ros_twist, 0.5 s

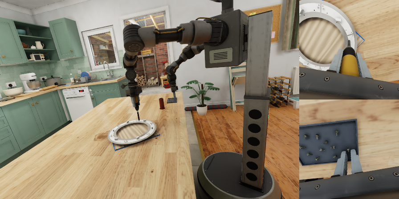R 571 -160 16, -4 -3 -100, 58 -81 0, 10. L 524 420 147, -1 1 -100, 0 -100 -1, 30. Base. Camera -186 1061 440, 65 -71 -28, -76 -63 -15

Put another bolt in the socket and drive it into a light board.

right_twist: {linear: {x: 0.005, y: 0.002, z: 0.000}, angular: {x: 0.00, y: 0.00, z: 0.00}}
right_gripper: {position: 0.007}
left_twist: {linear: {x: -0.001, y: -0.001, z: -0.002}, angular: {x: 0.00, y: 0.00, z: 0.00}}
left_gripper: {position: 0.001}
cmd_vel: {linear: {x: 0.000, y: 0.000}, angular: {z: 0.000}}
